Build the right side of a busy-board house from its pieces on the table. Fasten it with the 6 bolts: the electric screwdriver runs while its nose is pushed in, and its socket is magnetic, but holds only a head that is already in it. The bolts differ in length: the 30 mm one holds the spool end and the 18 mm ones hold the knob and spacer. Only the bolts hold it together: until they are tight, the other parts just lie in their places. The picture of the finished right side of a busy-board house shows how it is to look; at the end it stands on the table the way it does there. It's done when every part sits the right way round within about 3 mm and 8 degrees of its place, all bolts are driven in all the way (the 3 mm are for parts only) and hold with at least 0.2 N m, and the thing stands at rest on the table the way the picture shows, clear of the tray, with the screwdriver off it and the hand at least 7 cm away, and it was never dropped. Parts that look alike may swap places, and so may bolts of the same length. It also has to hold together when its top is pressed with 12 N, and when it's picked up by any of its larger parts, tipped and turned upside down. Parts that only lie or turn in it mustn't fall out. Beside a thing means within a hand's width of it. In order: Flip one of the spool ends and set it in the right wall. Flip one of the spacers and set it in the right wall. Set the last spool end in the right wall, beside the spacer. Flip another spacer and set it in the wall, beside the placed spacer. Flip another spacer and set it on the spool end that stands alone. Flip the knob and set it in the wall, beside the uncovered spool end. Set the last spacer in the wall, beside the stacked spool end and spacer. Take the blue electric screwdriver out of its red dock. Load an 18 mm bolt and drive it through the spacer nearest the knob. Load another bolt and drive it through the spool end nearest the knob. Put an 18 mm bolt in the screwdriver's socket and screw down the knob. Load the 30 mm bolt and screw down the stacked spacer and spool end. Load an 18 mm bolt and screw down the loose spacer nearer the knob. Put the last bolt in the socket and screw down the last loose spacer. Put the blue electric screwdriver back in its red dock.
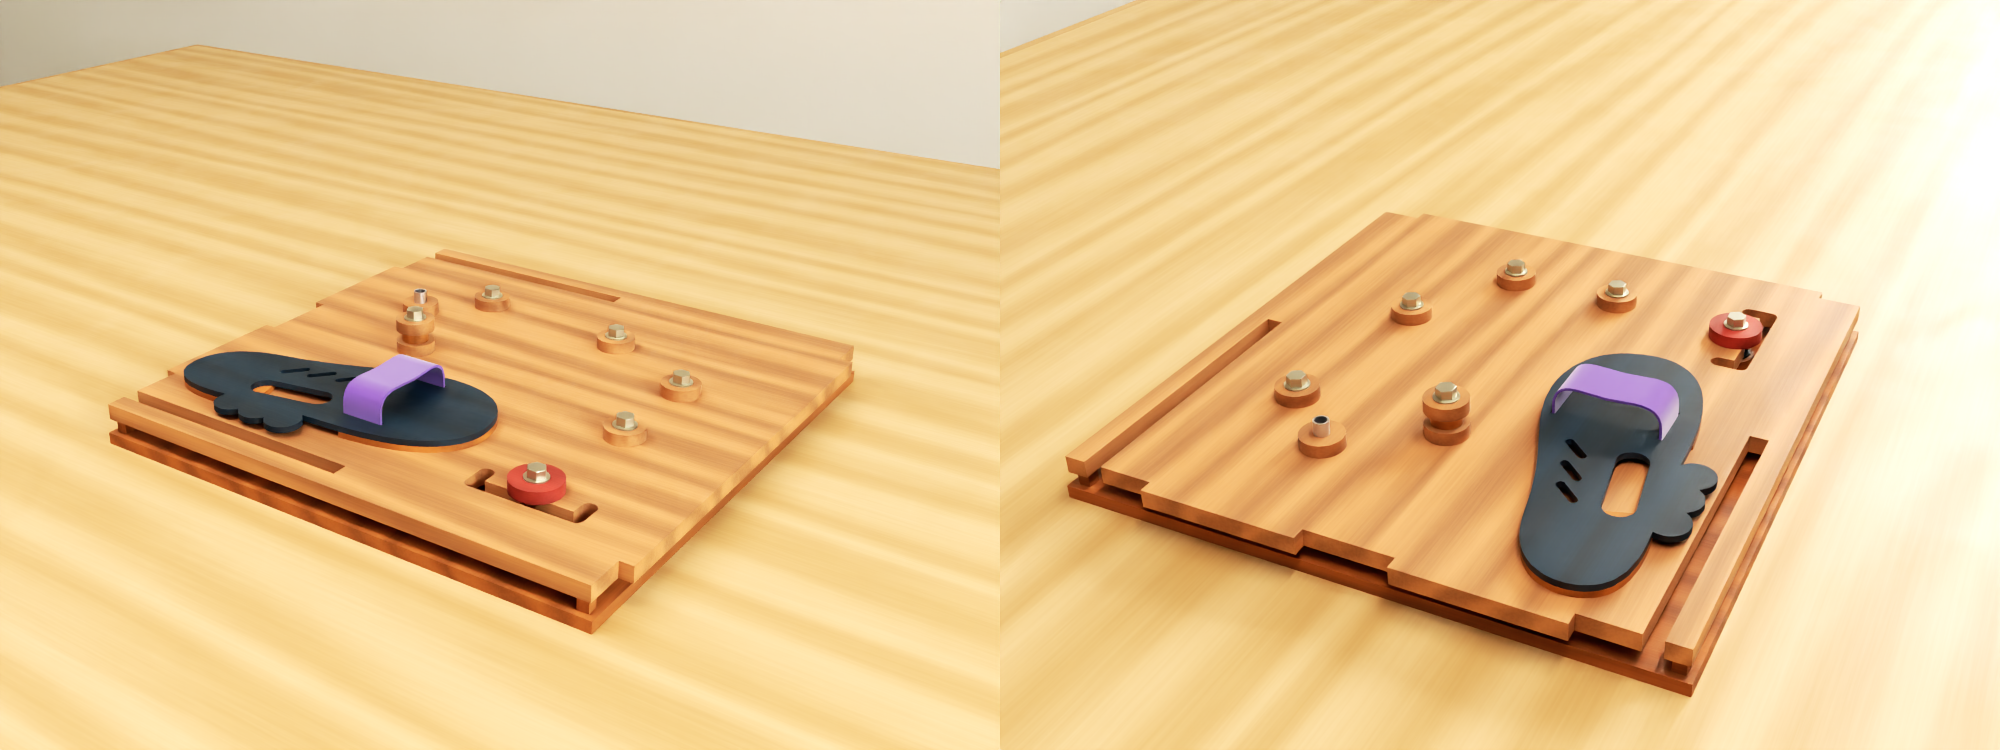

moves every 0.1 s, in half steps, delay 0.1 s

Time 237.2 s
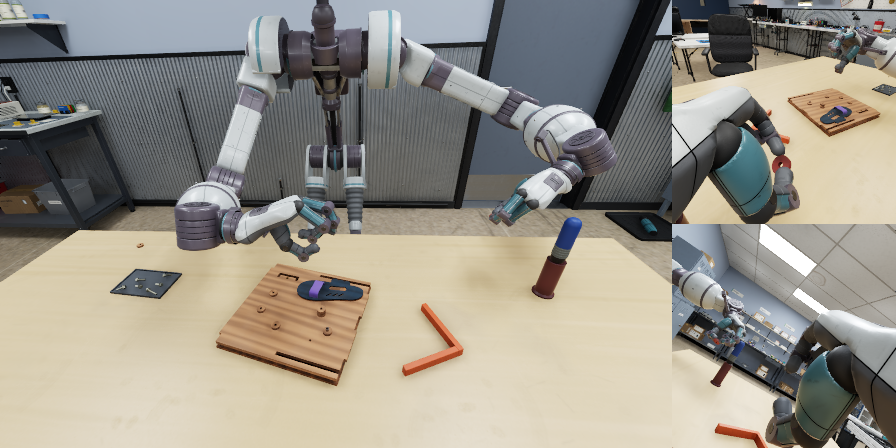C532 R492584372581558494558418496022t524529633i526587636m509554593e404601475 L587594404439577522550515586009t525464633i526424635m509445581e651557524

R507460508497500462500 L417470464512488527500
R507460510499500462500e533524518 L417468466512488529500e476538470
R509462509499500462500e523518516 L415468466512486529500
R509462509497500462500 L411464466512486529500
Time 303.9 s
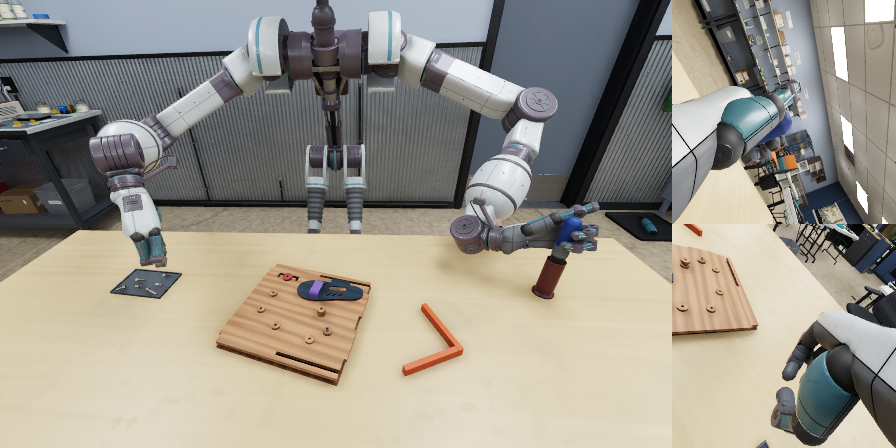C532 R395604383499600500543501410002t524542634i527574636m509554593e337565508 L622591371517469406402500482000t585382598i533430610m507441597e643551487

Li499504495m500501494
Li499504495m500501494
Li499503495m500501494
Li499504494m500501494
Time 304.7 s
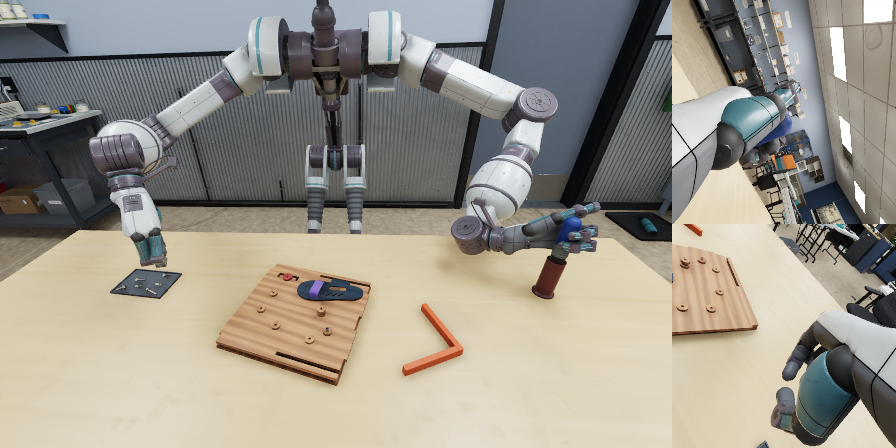C532 R395604383499600500543501410002t524542634i527574636m509554593e337565508 L622591371517468407402500482000t585382597i532437607m507444593e643551487

Li500503494m500501494
Li500503494m500501494
Li500503494m500501494
Li500503494m500501494
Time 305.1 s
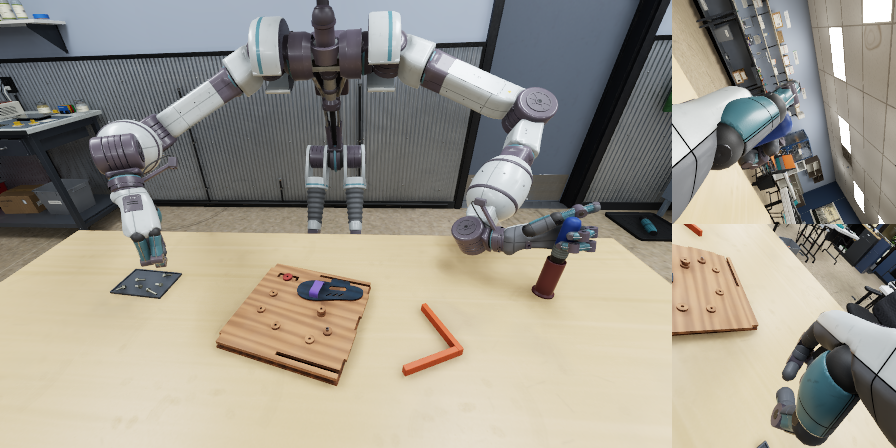C532 R395604383499600500543501410002t524542634i527574636m509554593e337565508 L622591371517468407402500482000t585382597i531440605m507446591e643551487

Li500503494m500501494
Li500503494
Li500503494m500500494
Li500503494m500500494
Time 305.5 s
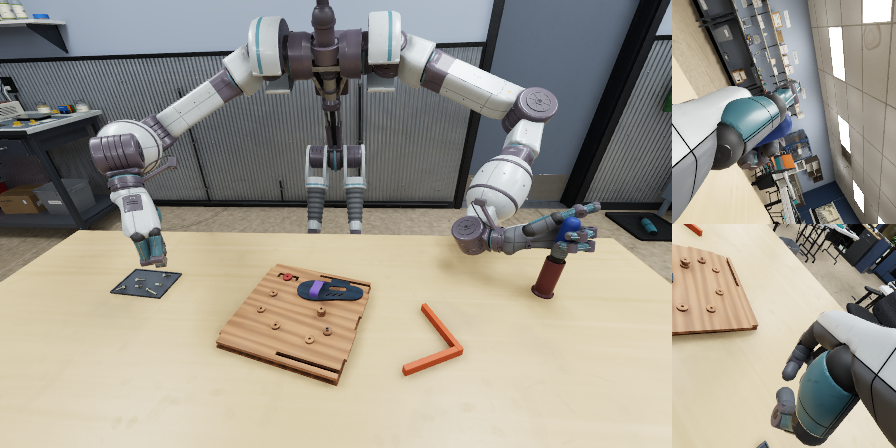C532 R395604383499600500543501410002t524542634i527574636m509554593e337565508 L622591371516468407402501483000t585383597i531442603m507447590e643551487

Li500503494m500500494
Li500503494m500500494
Lm500500494
Li500503494m500500494
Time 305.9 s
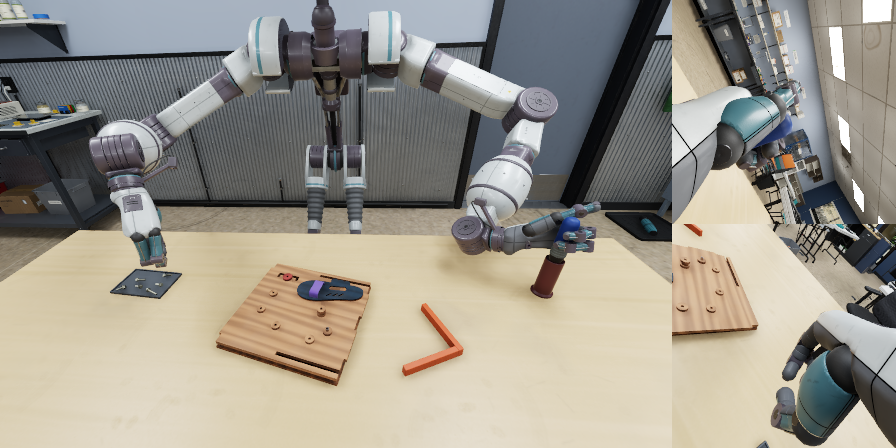C532 R395604383499600500543501410002t524542634i527574636m509554593e337565508 L622591371516468407402500483000t585383598i531444602m507449588e643551487

Lm500500494
Li500502494m500500494
Li500502494m500500494
Li500502494
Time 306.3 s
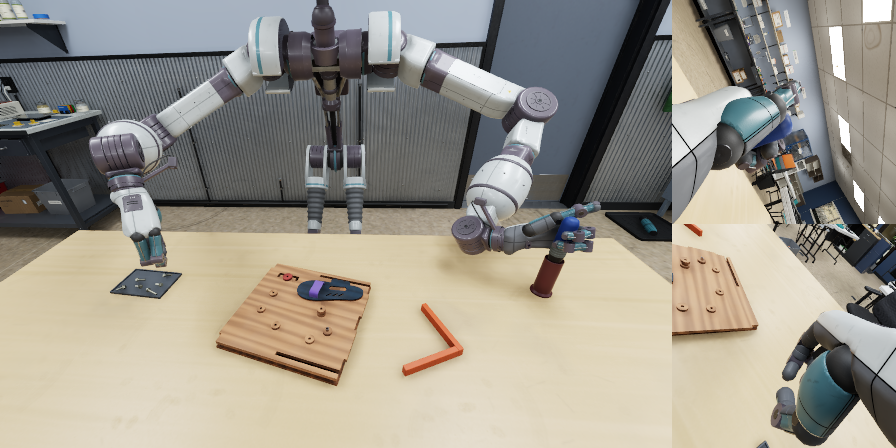C532 R395604383499600500543501410002t524542634i527574636m509554593e337565508 L622591371516468407402501483000t586383598i531446600m508450586e643551487

Li500502494m500500494
Li500502494
hold
Li500502494m500500494
hold
Li500502494
Lm500500494
Li500502494
hold
Li500502494
hold
Li500502494m500500494
hold
Li500502494
hold
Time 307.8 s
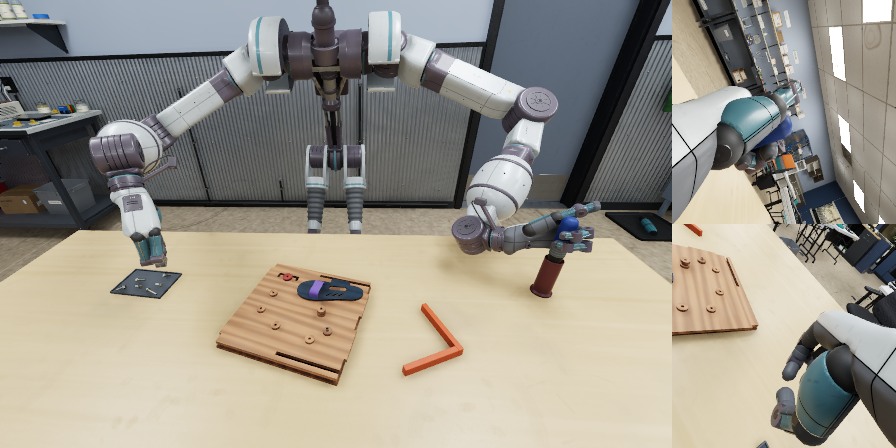C532 R395604383499600500543501410002t524542634i527574636m509554593e337565508 L622591371516468407402500483000t586383598i531449597m508451585e643551487

Li501502494m500500494
hold
Li500502494
Lm500499493
hold
Li500502494
hold
hold
Li500502493
Lm500499494
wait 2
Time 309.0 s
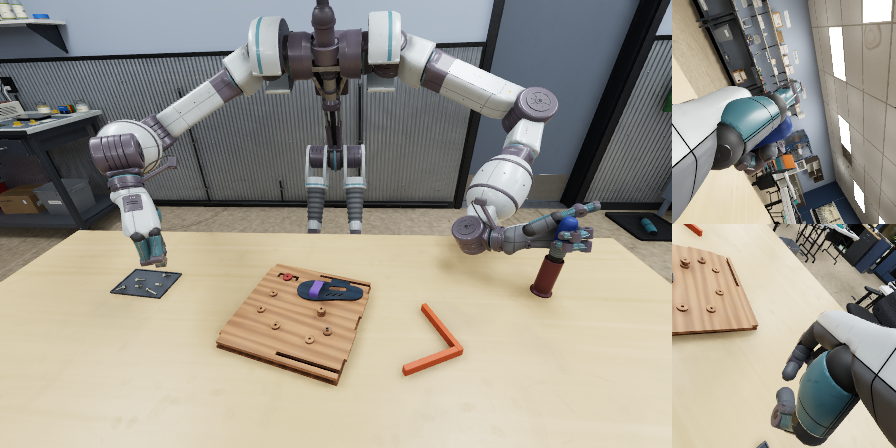C532 R395604383499600500543501410002t524542634i527574636m509554593e337565508 L622591371516468407402500482000t586383598i531450596m508451584e643551487

hold
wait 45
R496502502500504500500 L496498506
R488504505498510500500 L496478506
R479508510496518500500 L498448506m500499494
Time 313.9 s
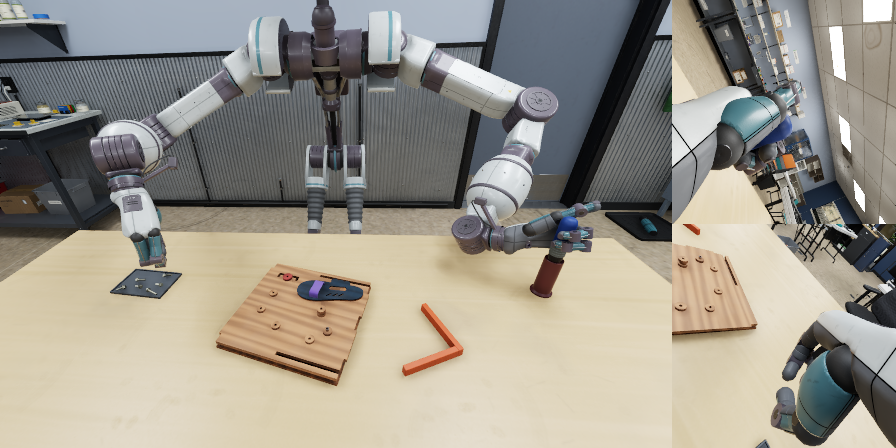C532 R394605383499600500540500408002t524542634i527574636m509554593e336565510 L622590371516468407402500483000t586383598i531451596m508452583e643551488

R467512516496524500500 L500418504i501502494m500499494e523456514
R459514519496530500500 L500400502i501501494m500499494
R455516517494534500500 L496396500502502502500i500501493m500499494
R455518517494534500500 L478408502500510502500i500501493m500499493
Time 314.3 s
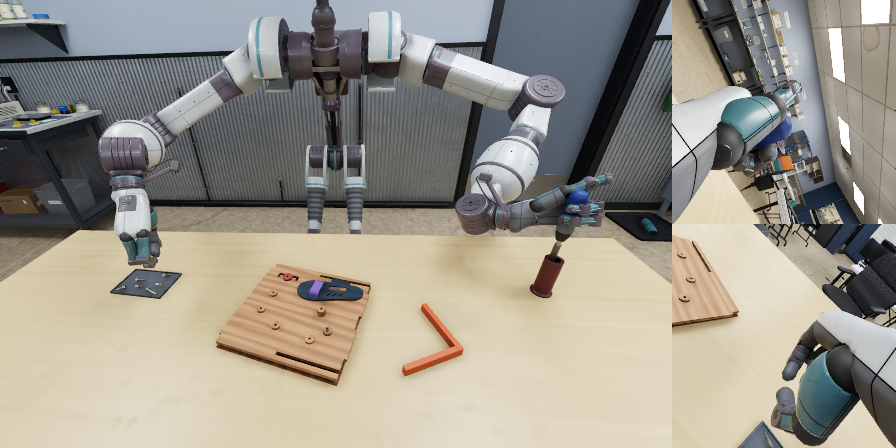C532 R385607387499600497519497402002t524542634i527574636m509554593e333564518 L622570371517469407402499483000t586383598i531452595m508453582e649541492

R457518521494534500500 L452426505496522504500e517464517
R455518521494534500500 L430448507492530505500i500501493
R455518521494534500500e492496535 L420466504490534505500m500499493
R455518519496536502500 L416482504492534505500i500501493
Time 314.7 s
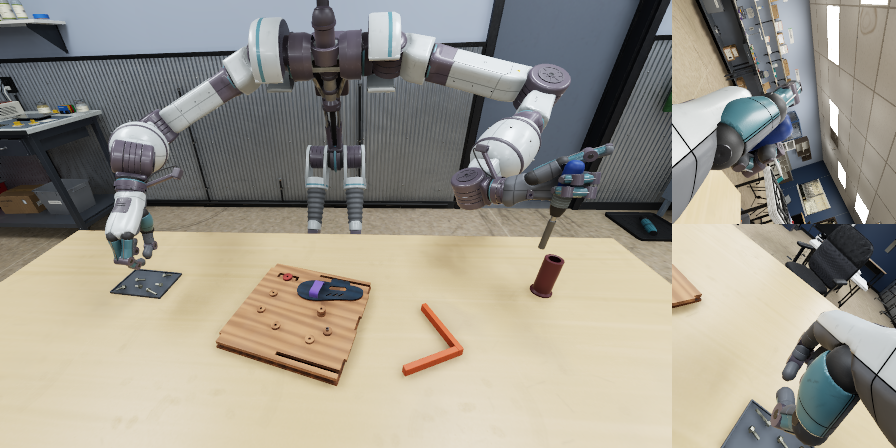C532 R376611391498600493494493400002t524542634i527574636m509554593e331563526 L608557372499464407400495502000t586383598i531453593m508454580e651536494

R455520519496536502500 L416488504492536505500
R457522521494534502500 L416490506490538505500m500498493
R457518521494534502500 L416488506490538505500i501501493
R457520521496536502500 L416488506490536505500e495500492
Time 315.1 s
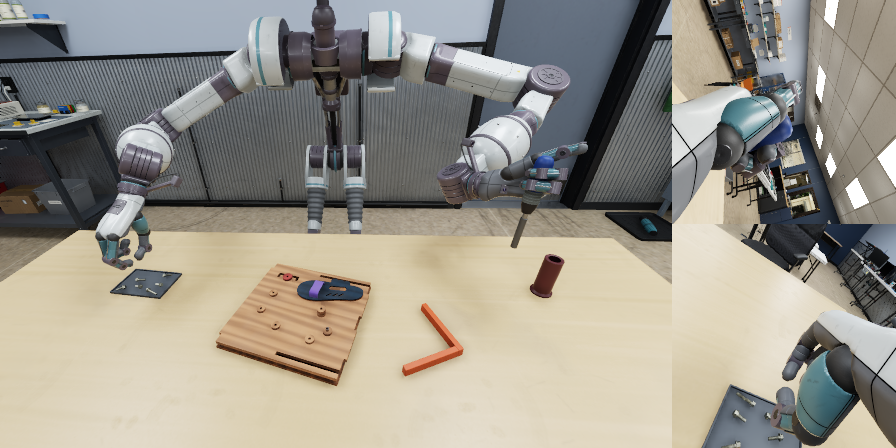C532 R366615395495599490468489406002t524542634i527574636m509554593e331565532 L589554374477457413405492529000t586383598i531454593m508455579e651538494

R457524519496536502500 L416488506490536505500
R463540515496530502500 L416488504490538505500
R473564510498520502500 L416492504492538505500m499498493
R486568505500510502500 L416488504492536505500e493508482
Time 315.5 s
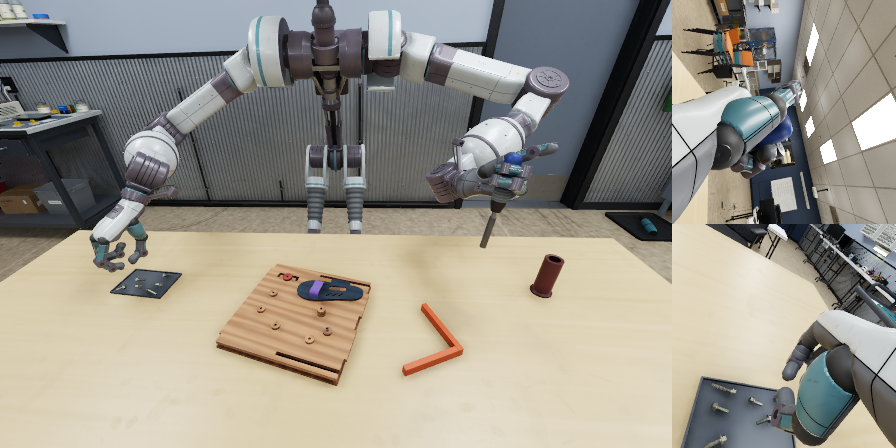C532 R358623398492599488448486416002t524542634i527574636m509554593e334570536 L569551376458449425416491553000t586383598i531454592m508455579e649539492

R494556502e512522503 L416486502492536505500i500501493
R500534500500500500500 L416484502490538505500
R500510498 L416482502490538505500
L416490502492536505500
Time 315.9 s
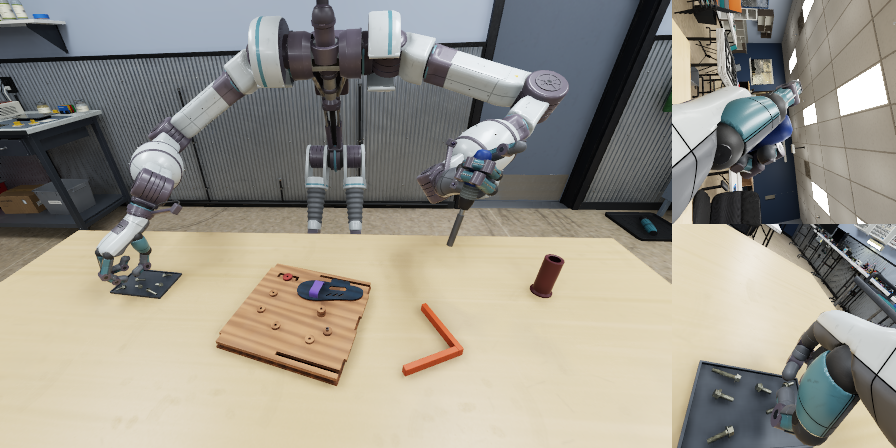C532 R357631398492599488447486416002t524542634i527574636m509554593e336574536 L550547377442442442433492574000t586383598i531454592m507455579e646541487

L414486502490536505500e480514467
L414488500490536503500
L414490498490536503500
L414486498490536505500e471512458
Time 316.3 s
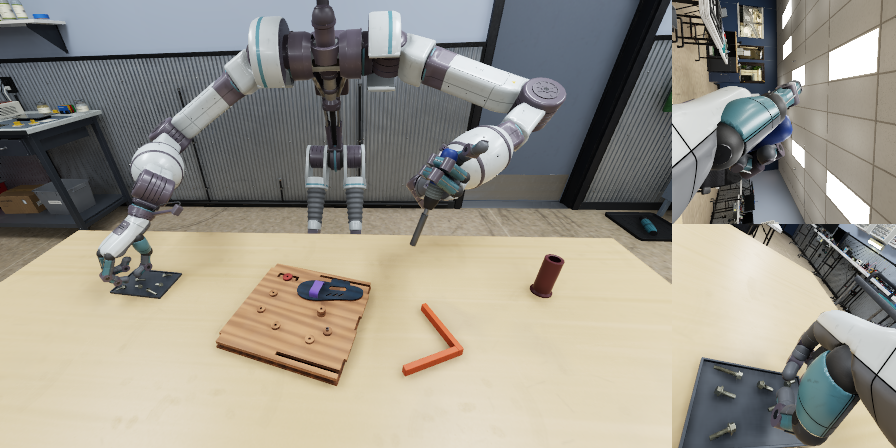C532 R357631399492599488447486416002t524542634i527574636m509554593e336574536 L531544378432436464455497589000t586383598i531455592m507455579e641546479

L414486500492536505500
L412486500492536503500
L410486499490536503500e458510449
L410484498490536505500
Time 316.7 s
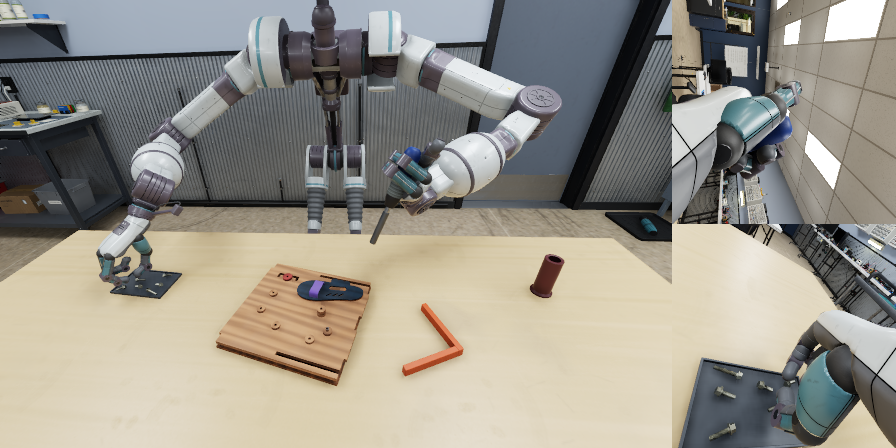C532 R357631399492599488447486416002t524542634i527574636m509554593e336574536 L512540379429431487480502598000t586383598i531455592m507455578e632549469

L410486496490536505500m500498493e450504441
L412486498490536503500
L410484500490536503500
L410484500490534503500i500501493e435498438
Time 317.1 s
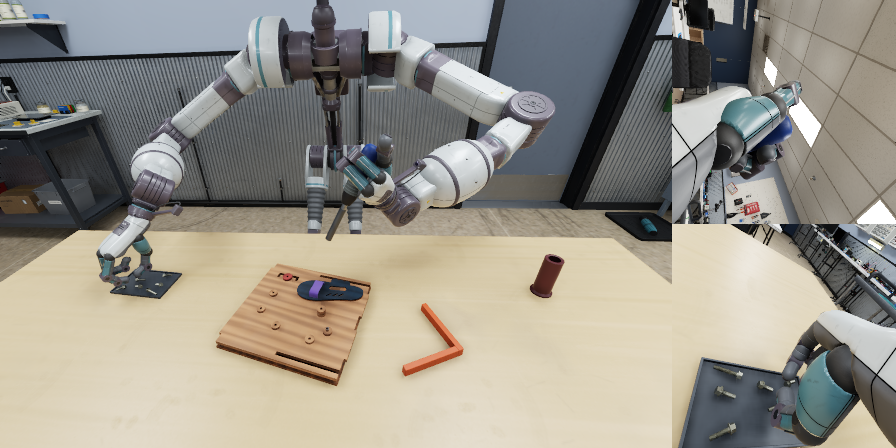C532 R357631398492599488447486416002t524542634i527574636m509554593e336574536 L493537380432428511507509599000t586383598i531455592m507456578e620550456

L410484500490534505500
L410482500490534505500
L408486503490534503500e421486438
L414484502490532503500
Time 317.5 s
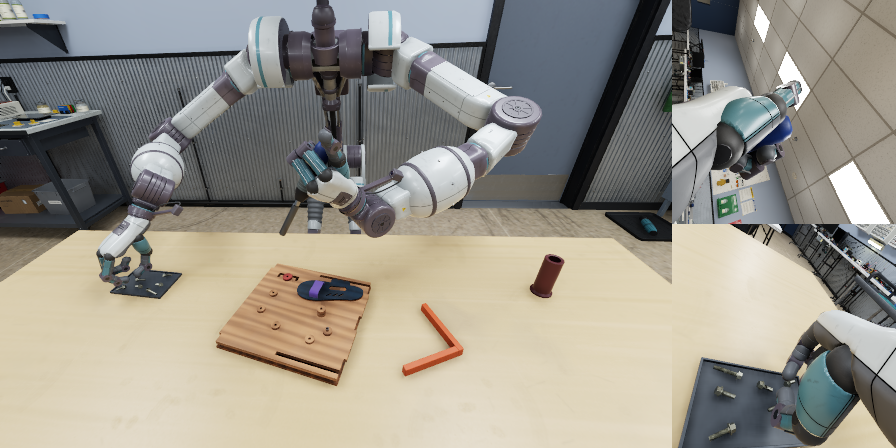C532 R357631399492599488447486416002t524542634i527574636m509554593e336574536 L473534382441427533532517593000t586383598i531455591m507456578e604549442

L424484501492530503500
L438486502494524502500m500498493
L450488504494520502500
L466492504496512500500
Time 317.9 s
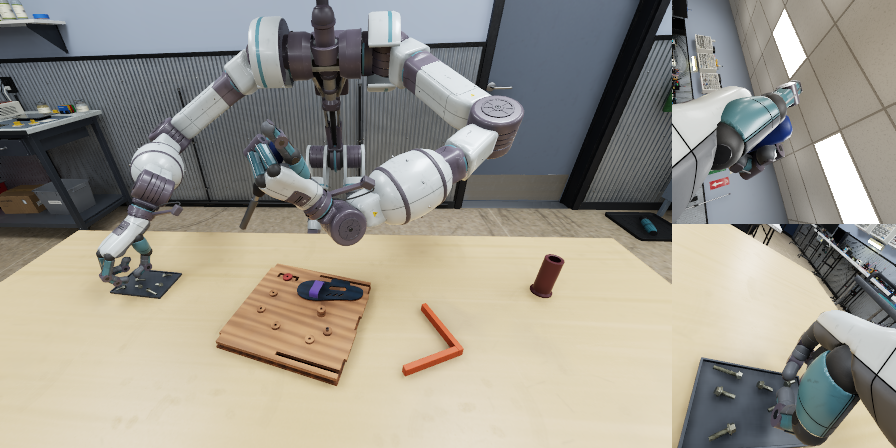C532 R357631399492599488447486416002t524542634i527574636m509554593e336574536 L460531383451427548549523584000t586383598i531455591m508456577e589548434

L486496501498504498500e485488489
hold
hold
L500498502498500500500
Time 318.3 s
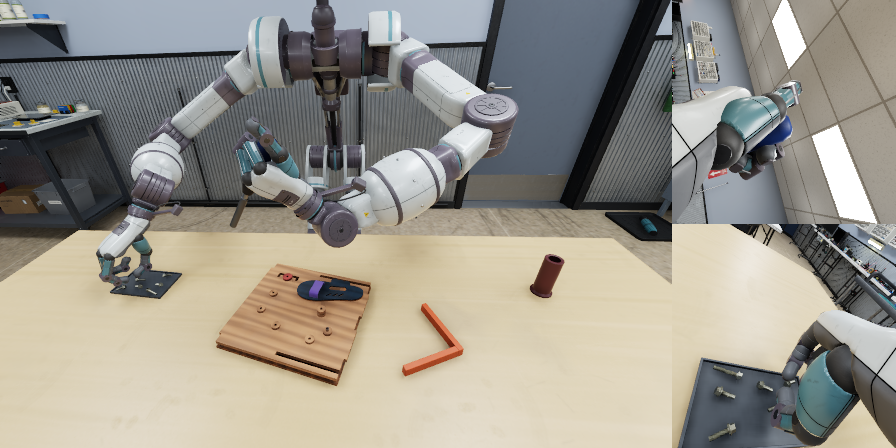C532 R357631399492599488447486416002t524542634i527574636m509554593e336574536 L458531383452428549550523583000t586383598i531455591m508456577e587546433

hold
hold
hold
hold
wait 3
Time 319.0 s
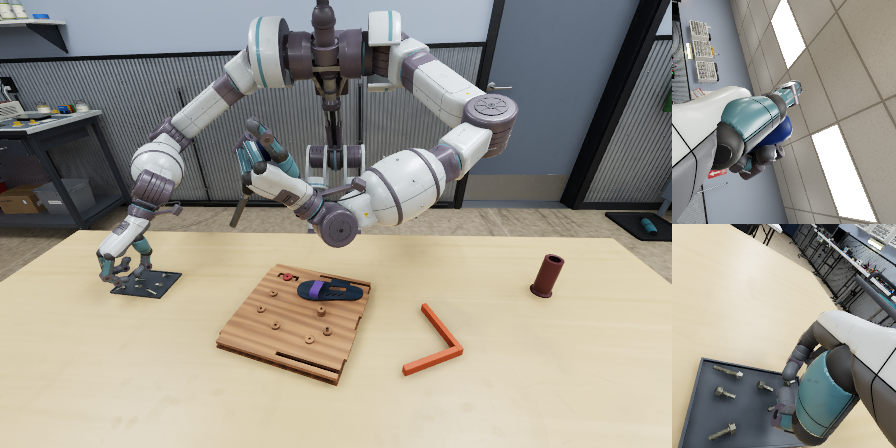C532 R357631399492599488447486416002t524542634i527574636m509554593e336574536 L458531383452428550551524583000t586383598i531455591m508456577e587546432

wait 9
R502500500
R506502498
R508504495
R508506495
R510506495500498500500
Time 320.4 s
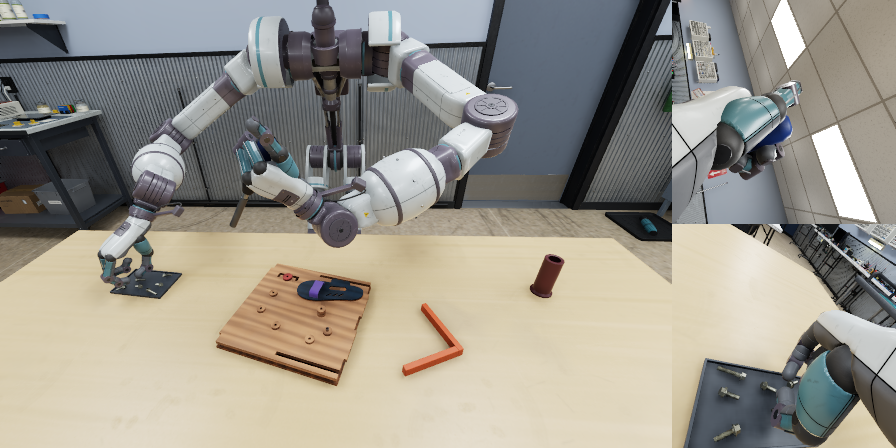C532 R359632398492599488447486416002t524542634i527574636m509554593e337575536 L458531383452428550551524583000t586383598i531455591m508456577e587546432

R510506495
R508506497
R508508497
R506508498500498500500
